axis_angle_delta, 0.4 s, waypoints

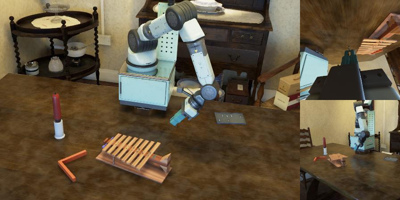R 302 189 139, 4 -62 -78, 99 10 -3, 6. Camera 1684 339 1072, -84 -16 -51, -21 98 4

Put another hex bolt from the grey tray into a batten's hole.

position: 9.1 -9.0 -0.6; rotation: -0.44 -0.15 0.89 29.3; gripper: 0.0
